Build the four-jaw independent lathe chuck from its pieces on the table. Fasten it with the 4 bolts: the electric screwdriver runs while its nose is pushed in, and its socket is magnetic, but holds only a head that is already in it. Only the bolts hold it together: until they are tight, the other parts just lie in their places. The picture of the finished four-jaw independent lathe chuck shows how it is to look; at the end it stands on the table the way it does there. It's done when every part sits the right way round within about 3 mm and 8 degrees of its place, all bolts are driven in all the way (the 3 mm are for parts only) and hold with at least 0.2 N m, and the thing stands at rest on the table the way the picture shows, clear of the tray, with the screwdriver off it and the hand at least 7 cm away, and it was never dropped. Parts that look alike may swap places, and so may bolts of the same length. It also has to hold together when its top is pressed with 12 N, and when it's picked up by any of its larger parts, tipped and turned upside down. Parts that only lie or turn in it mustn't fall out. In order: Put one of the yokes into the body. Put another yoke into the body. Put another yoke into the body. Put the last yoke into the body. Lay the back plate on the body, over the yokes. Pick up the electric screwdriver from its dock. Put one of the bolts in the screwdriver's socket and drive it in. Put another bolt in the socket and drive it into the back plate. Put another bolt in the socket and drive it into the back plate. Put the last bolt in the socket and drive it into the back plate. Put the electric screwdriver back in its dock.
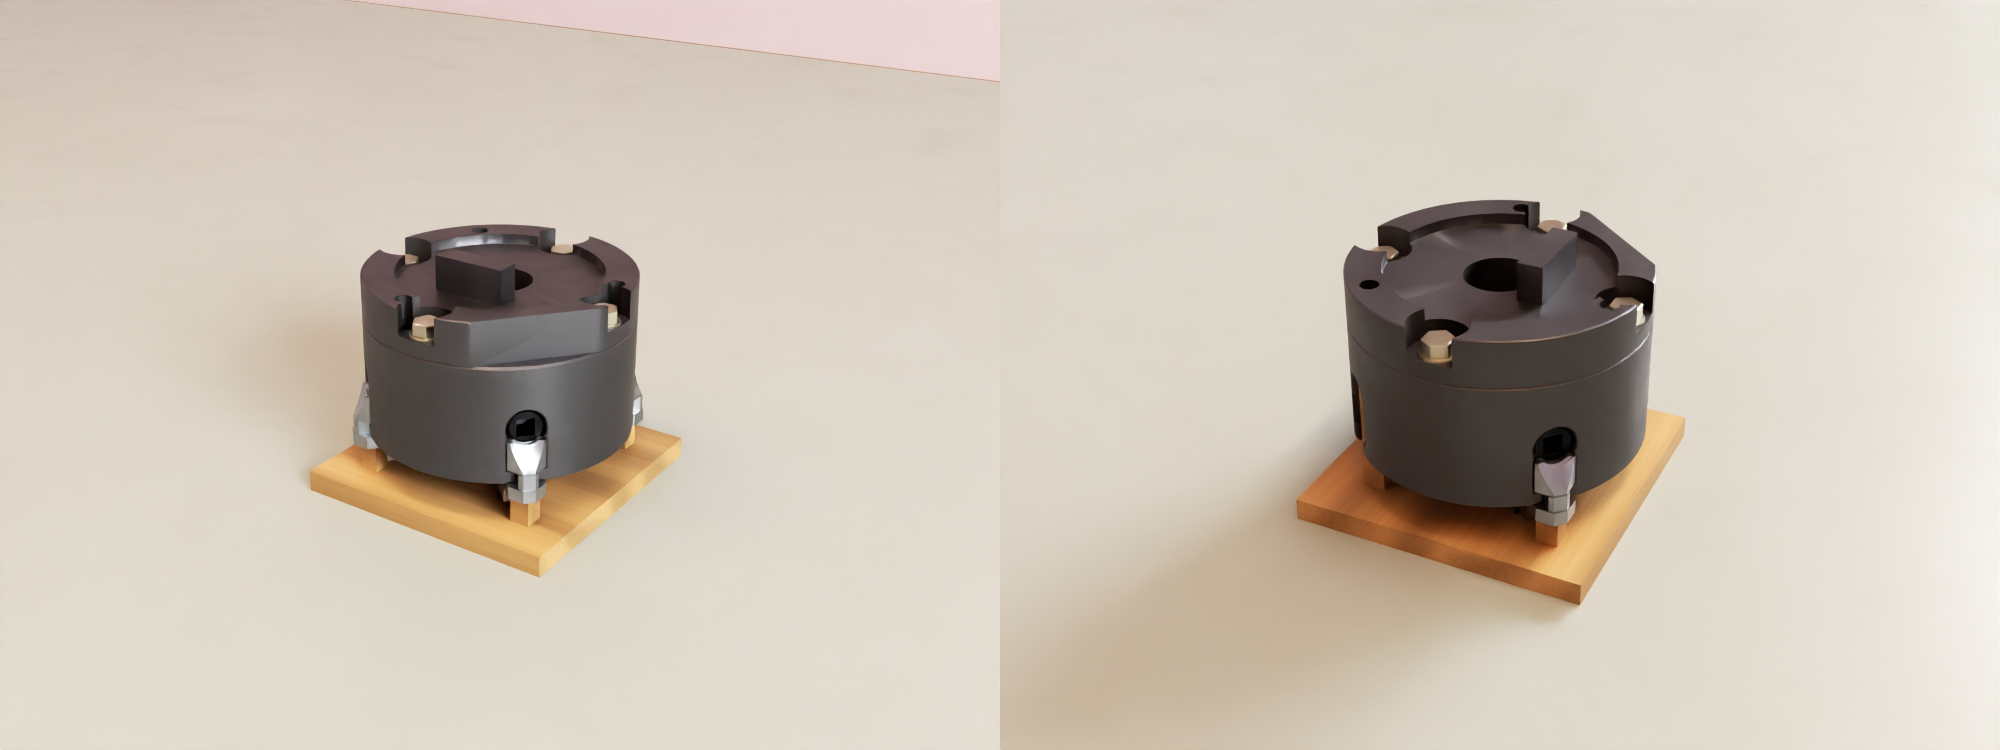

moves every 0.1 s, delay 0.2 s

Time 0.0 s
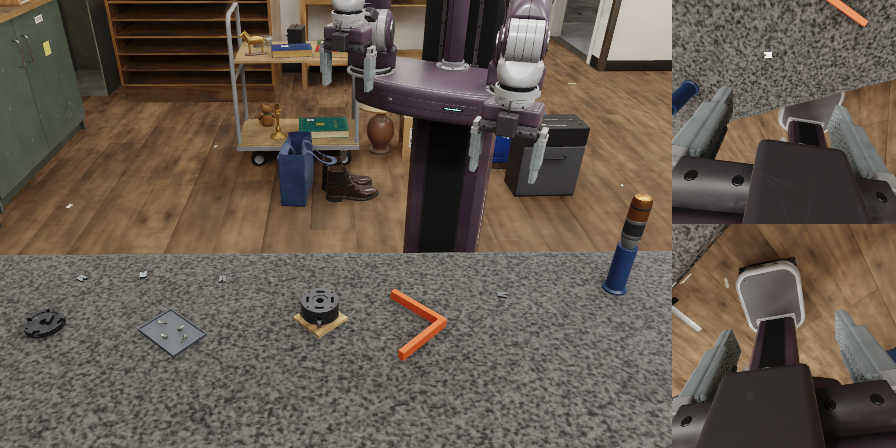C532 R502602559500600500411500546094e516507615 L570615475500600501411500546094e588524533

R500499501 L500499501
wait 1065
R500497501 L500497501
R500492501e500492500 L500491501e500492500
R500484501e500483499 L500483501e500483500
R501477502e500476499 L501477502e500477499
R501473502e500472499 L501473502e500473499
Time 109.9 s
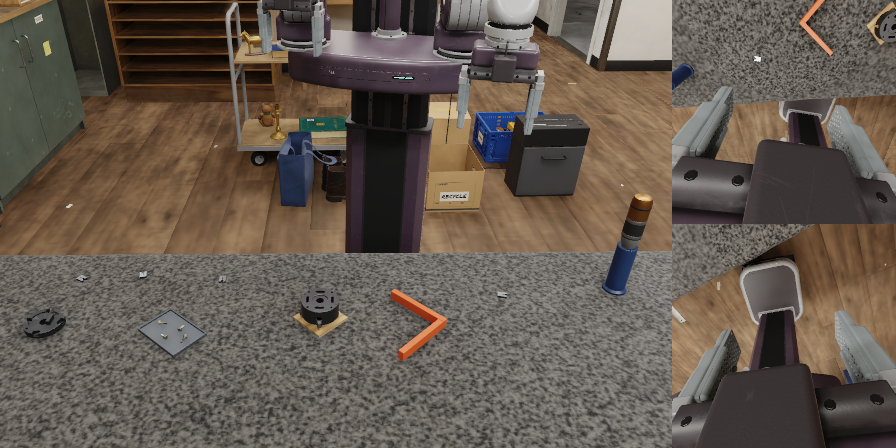C532 R470575523500600500402500521094e469481582 L558588460500600501402500521094e560498521

B544455545
B541458542
B537462538
B532467532
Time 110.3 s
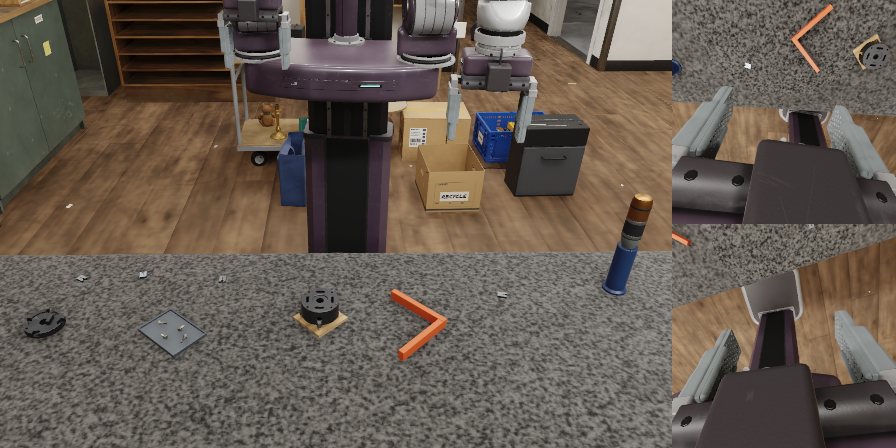C532 R457575501500600500400500507094e449481560 L553588451500600501400500507094e547498512

B526472527
B520479521
B514486514
B507493507
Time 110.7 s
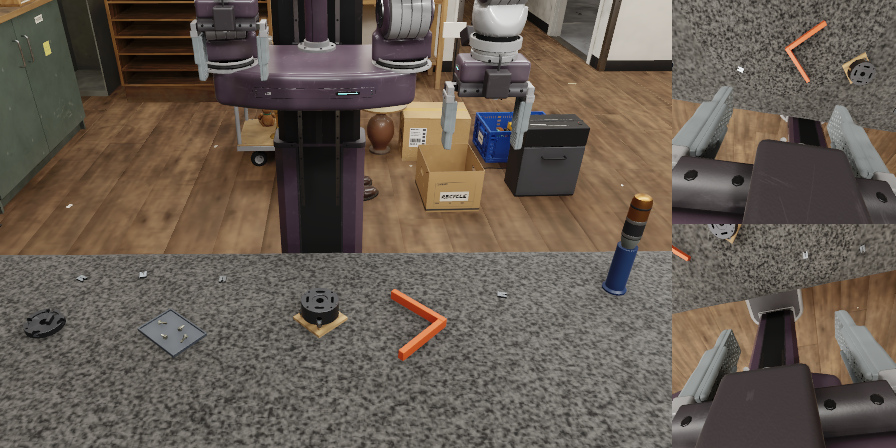C532 R451575487500600500400500498094e438480545 L551588445500600501400500499094e539498506

hold
hold
hold
hold
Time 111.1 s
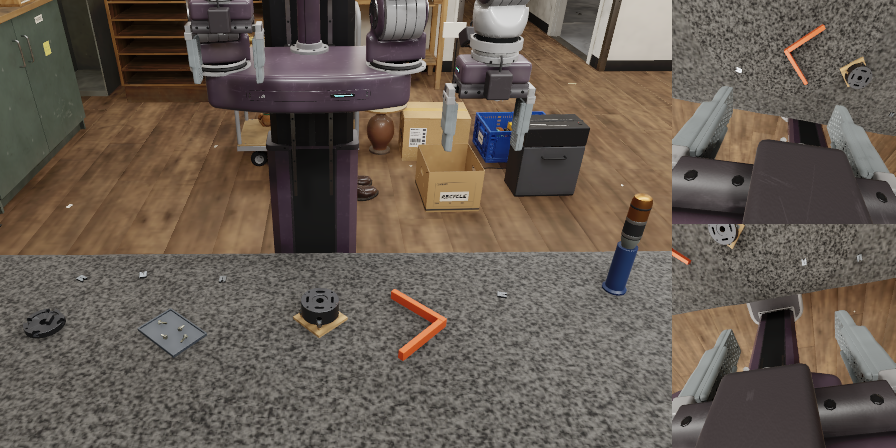C532 R451575486500600500400500497094e436480542 L551588445500600501400500497094e538498505

hold
hold
hold
hold
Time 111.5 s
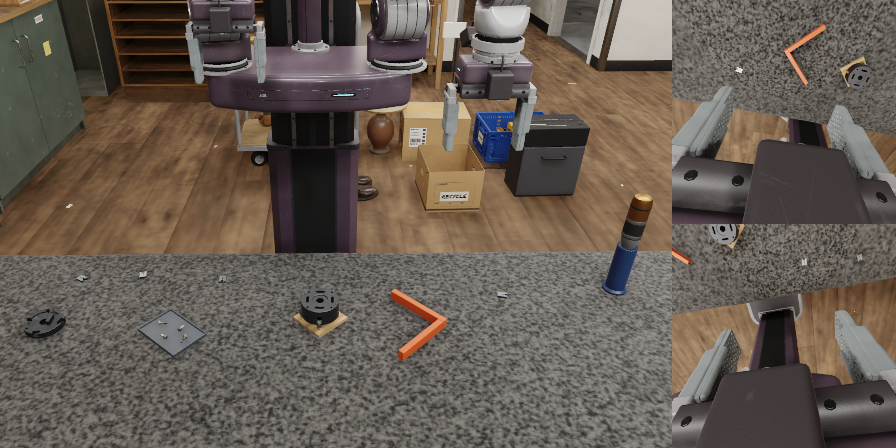C532 R450575485500600500400500497094e436481542 L551588444500600501400500497094e539498504

hold
hold
hold
hold
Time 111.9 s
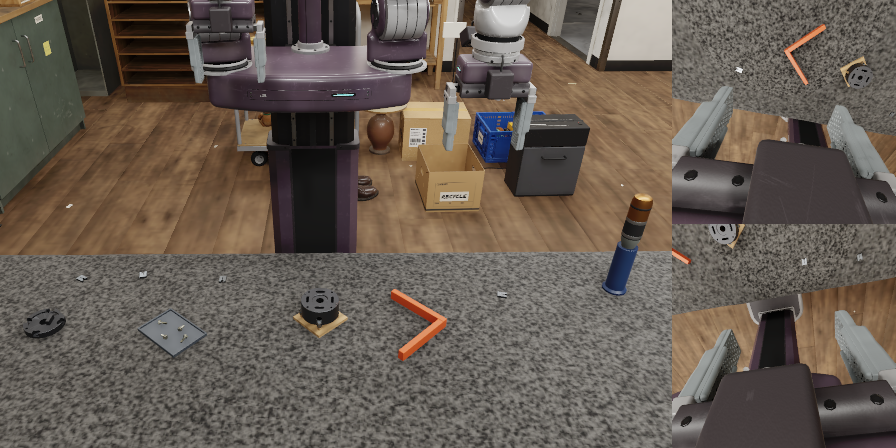C532 R451575485500600500400500497094e436481542 L551588445500600501400500497094e539498504

hold
hold
hold
hold
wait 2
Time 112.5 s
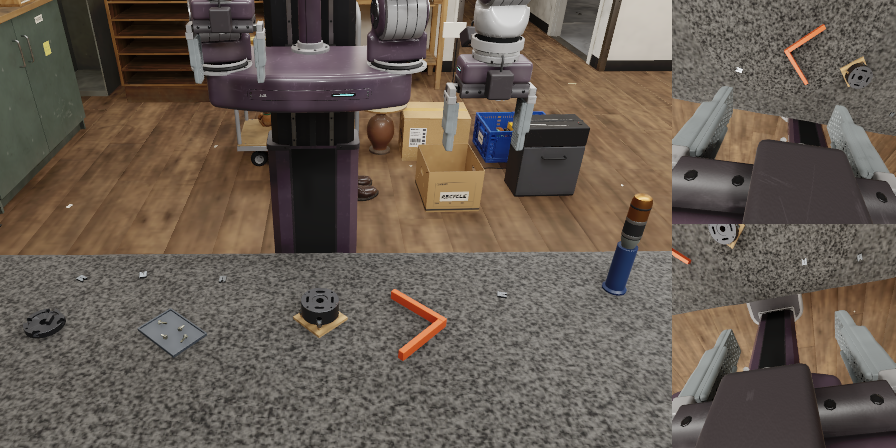C532 R451575485500600500400500497094e436481542 L551588445500600501400500497094e538498504

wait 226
R499499501500500500460 L499499501500500500460
R497501501500500500460 L497501502500502500460
R495505501500500500460 L494503503500504500460
R490510501500500500475 L489506505500508500475
R485514501 L483510507500512500500
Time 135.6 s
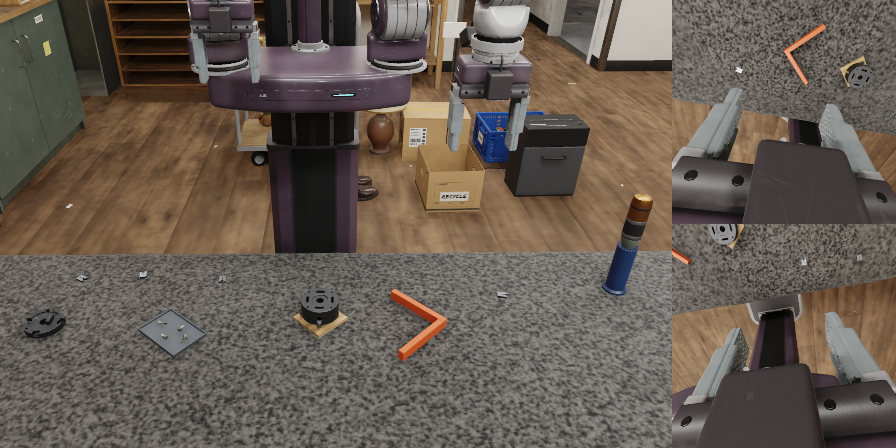C532 R450575485500600500400500497052e436481541 L550588445500600501400500499052e538498504

R479519501 L477515509500517500500
R474524500 L472519511499522500500
R469529500 L467522514499525500500
R466532501 L463525515500528500500
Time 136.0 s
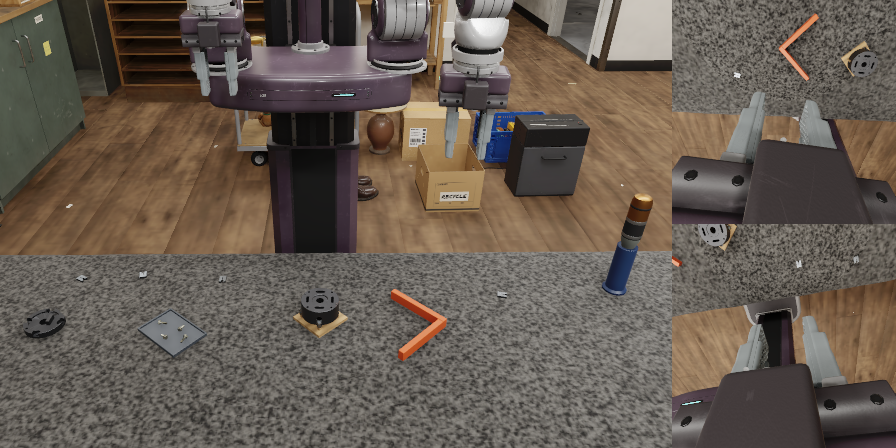C532 R443583485500600501400500497036e435481536 L542594448500600501402500521037e534497504

R465534501 L462526515500529500500
R465534501 L462526515500529501500
R465534500 L461526516500530501500
R465534500e479519471 L461526517500530501500
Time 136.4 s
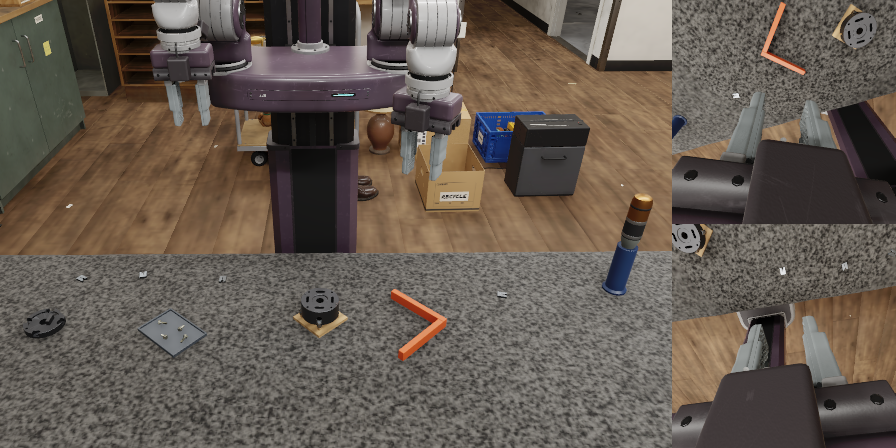C532 R428598485501600501400501497036e431485524 L526606454501600500420500560037e526499502

R465535501499501501500 L462526517500530501500
R464534501 L462526516500529501500
R464533500 L462526515500529501500
R464534500 L462527516500530500500
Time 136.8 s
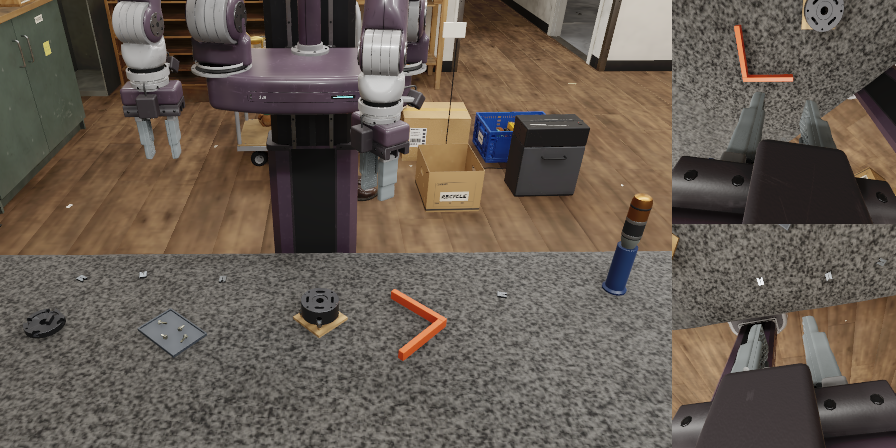C532 R413613484501600501400501498036e420494511 L509618460500600501455500589037e516504499

R465535500 L462527516500530501500
R466534501 L462526516500529501500
R468532501 L462526515500529501500
R470529501 L462526516500530501500
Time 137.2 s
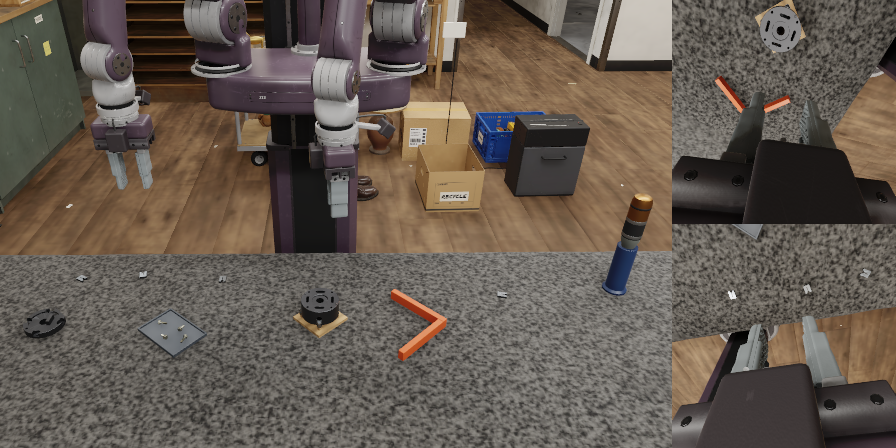C532 R397629484501600501400501498036e405507501 L492630467501600501498499600037e503512497

R475524501 L462526516499530501500
R481520501 L462526515499529501500
R487514500 L463526515500529501500
R491508500 L463527515500530501500
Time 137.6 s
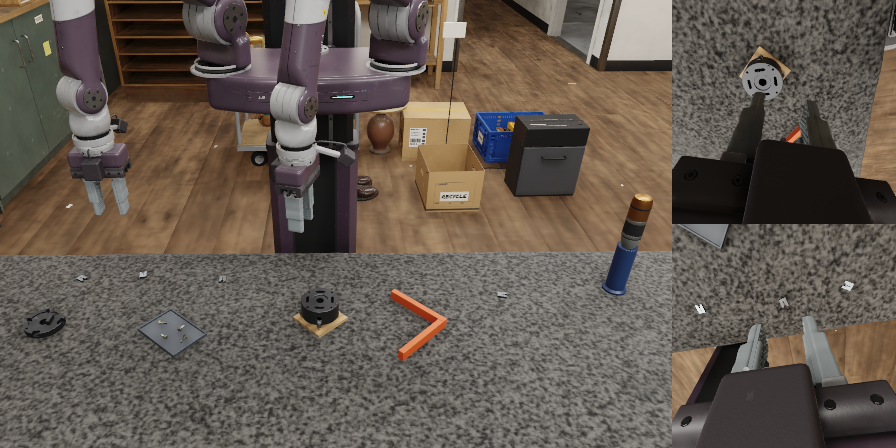C532 R385641484501600501400501498036e395517498 L475642473501600500542499591037e489522497

R495504501 L462527515500530502500
L461526515500529502500
L462526515500529501500
L463526515500529501500
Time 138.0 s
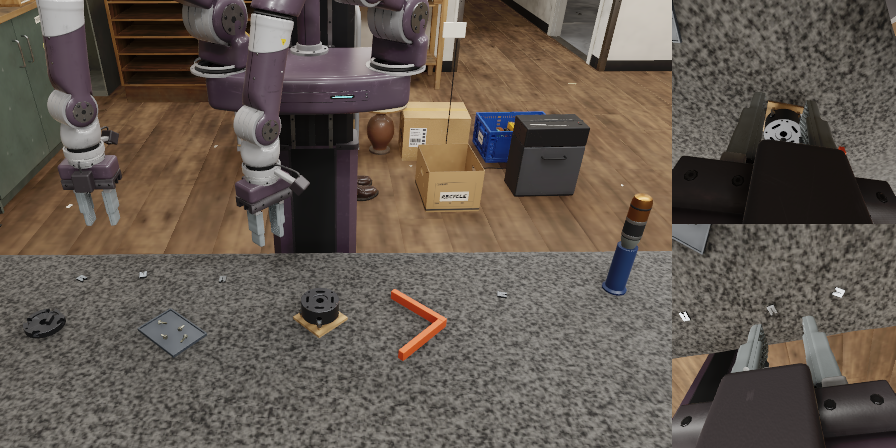C532 R381645484501600500400501498036e392520498 L458654479501600501578499563037e476534501

L466526514500527501500
L469527512500524501500
L474526509500519501500
L480525508500515501500
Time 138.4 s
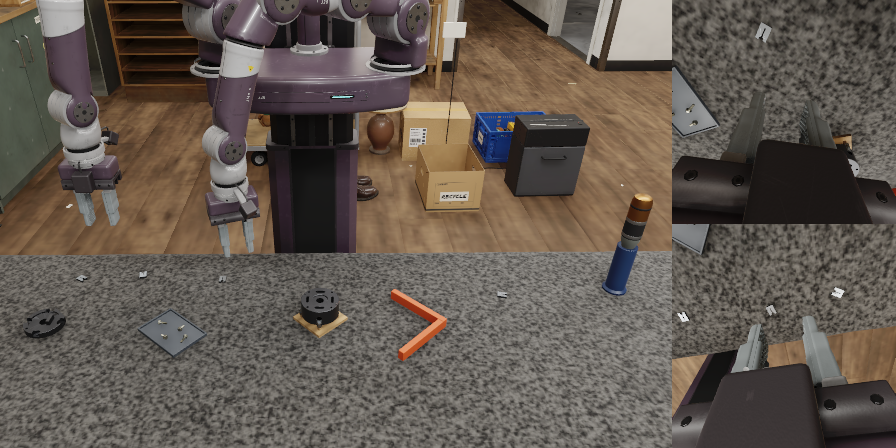C532 R381645484500600500400500498036e392520498 L442666486502600501597498525037e466548506

L487522505499510502500
L493518503499505502500
L497514501500502501500
L499510500
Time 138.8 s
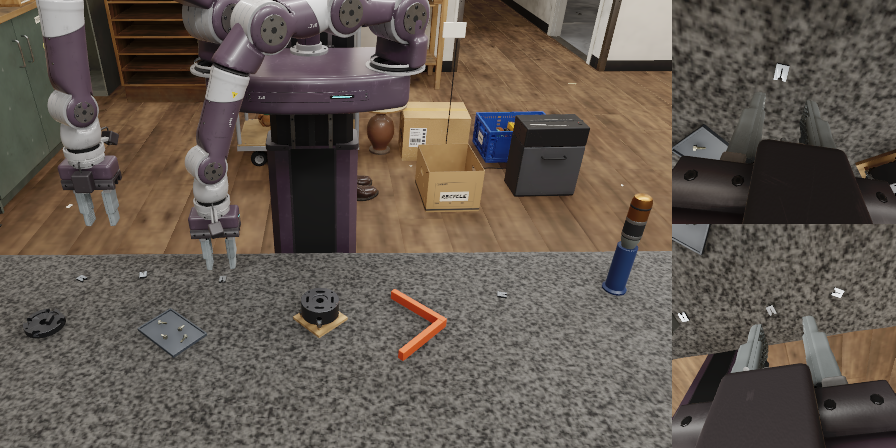C532 R381645484500600500400500498036e392520498 L435677488501600500600499505037e463560508

L500506500
hold
hold
L501499501
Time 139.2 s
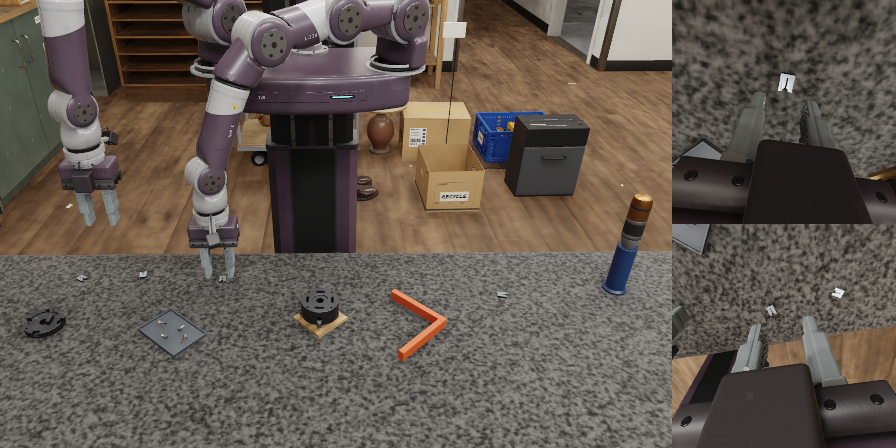C532 R381645483500600500400500498036e392520498 L434681488501600501600499504037e463563508

hold
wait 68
L501499501500500500491
L501500501
L501502501
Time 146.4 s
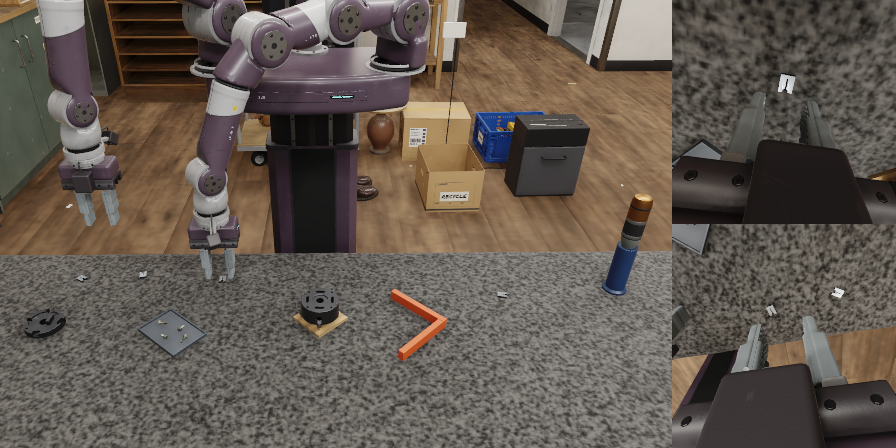C532 R381645484500600500400500498036e392520498 L434681488500600501600499504034e463563508

L500505500
L500508500
L501509500
L501508500
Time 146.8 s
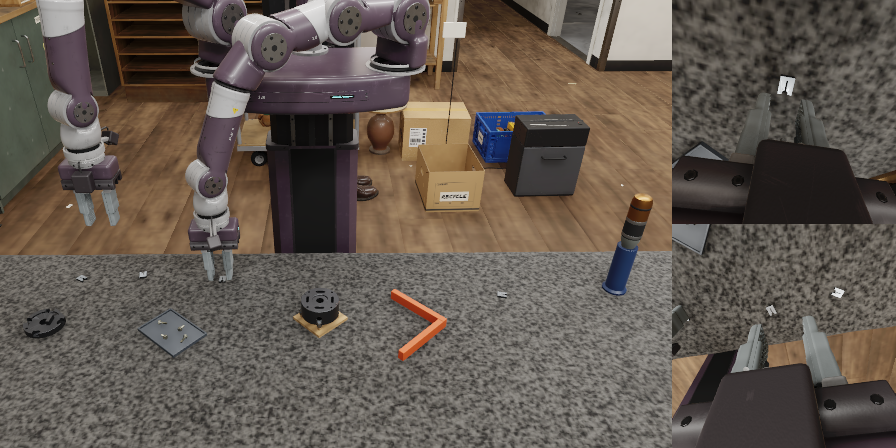C532 R381645484500600500400500498036e392520498 L434683488501600501600499504028e463566508

L501507501
L501504501499501501500
L501502501
L501500501500500500500
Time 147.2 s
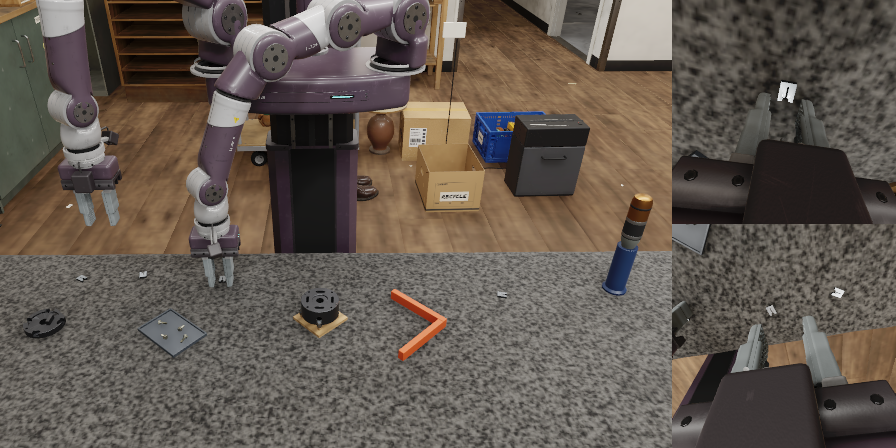C532 R381645483500600500400500498036e392520498 L434687488501600501600499504028e463569508

hold
hold
L501499501500500500473
hold
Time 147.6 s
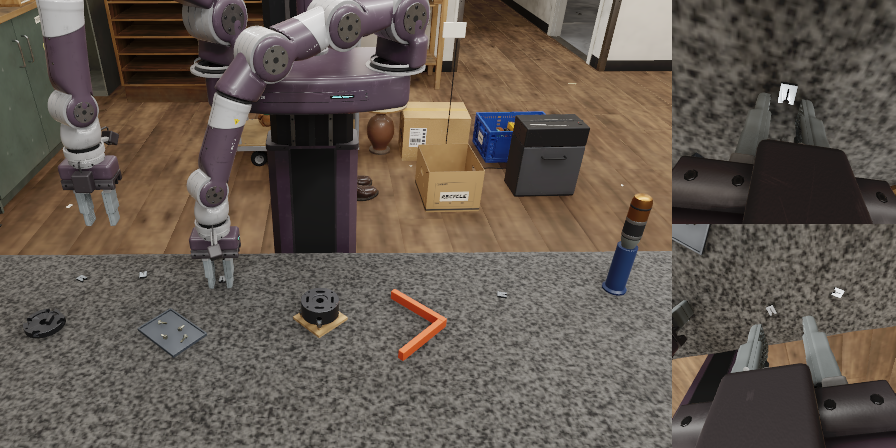C532 R381645484500600500400500498036e392520498 L434687488500600500600500503028e463570508

hold
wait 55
R502499501500500500484
R505498500 L501497501
R509498499 L501495501
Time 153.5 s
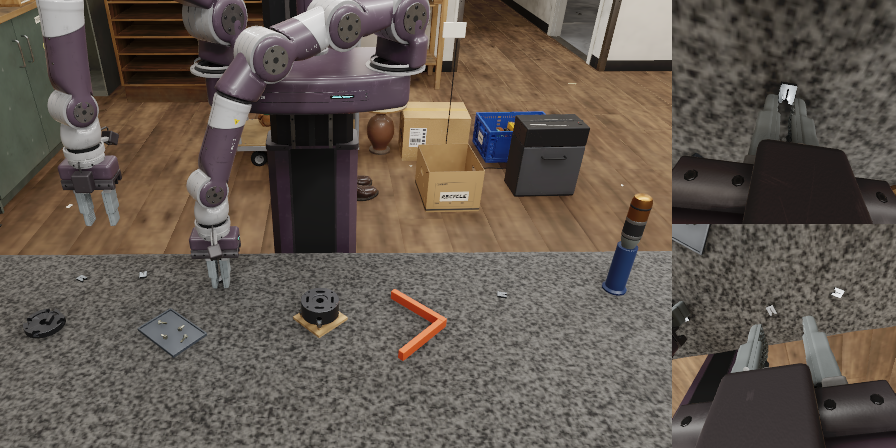C532 R381645483500600500400500498036e392520498 L434687488501600501600499503013e463570508

R515498497500499500500 L503492500499500500500
R522497495 L506488499499499499500
R530496493500498500500 L514485495497497499500
R537496492499497500500 L522484490495495498500
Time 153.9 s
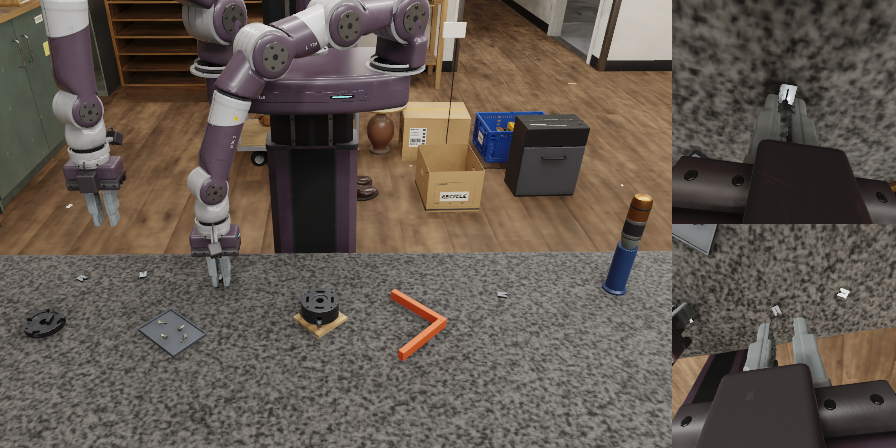C532 R386645482500600500400500497020e397519495 L435685488501600500600500504013e463566508

R543496491499497500500 L530484486494493499500
R547496490500498500500 L534484485493491501500
R549496490500498500500 L535487491496489505500
R549495489500497500500 L535489498500487508500
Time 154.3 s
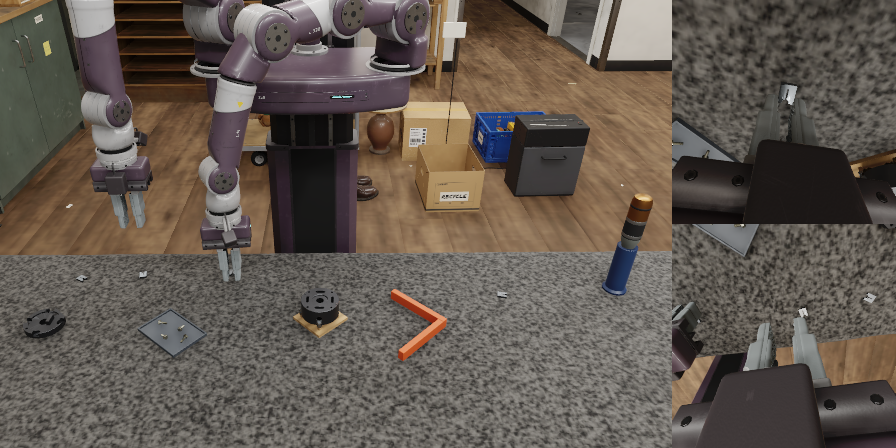C532 R402643478500600500400500494020e410517490 L445678483501600492599500513013e467556504

R549495489500497500500 L534490501503485511500
R549495489500497500500 L534491502504484513500
R549495489500497500500 L532491501504482515500
R549495489500497499500 L529491499504480516500
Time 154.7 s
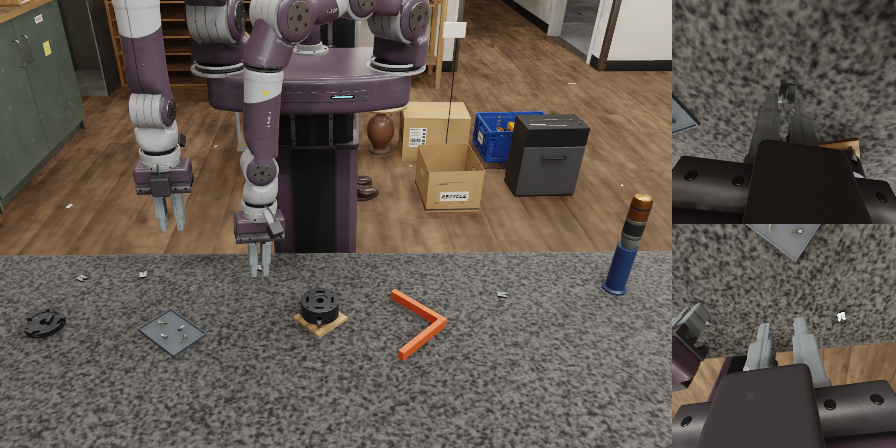C532 R424642473500600500401500490020e428516487 L459673481489599492594513533013e478548496

R550496489500497499500 L526491500506479519500
R550497489500497499500 L522490500509477521500
R549497489500497499500 L519489499512476524500
R549496490500497499500 L516488496513475526500
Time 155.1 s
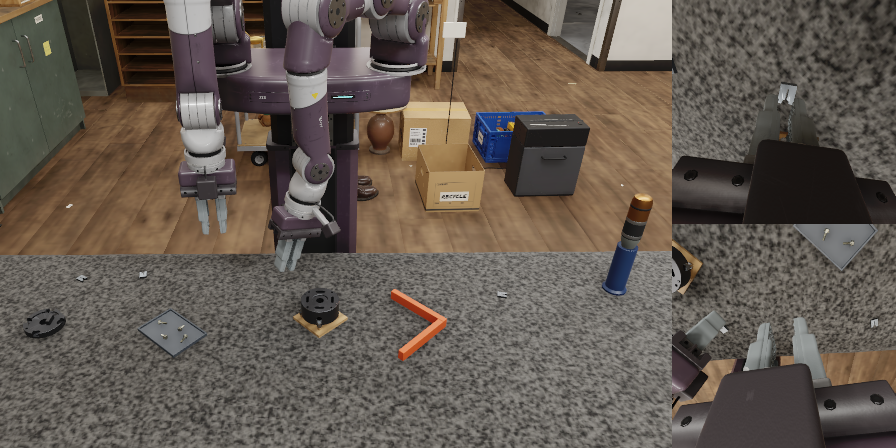C532 R445640468499600500401499485020e445516487 L471669481466594492573532561013e495546485

R549495489499497499500 L516488492513475529500
R549495489499497499500 L518487487513475530500
R549496489500497499500 L521486482512476532500
R549496489500497499500 L525486479511478533500
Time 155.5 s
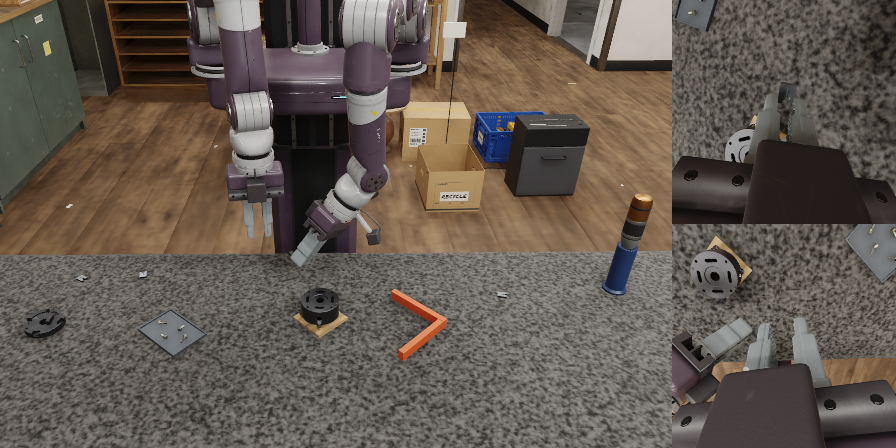C532 R466639463499600500402499481020e458518490 L479664478434575489529538588013e519554477

R548496489500497499500 L531486478511482533500
R548496489500497499500 L535485480510486533500
R545498491500497499500 L538486486508490530500
R542499492 L538488493507494526500
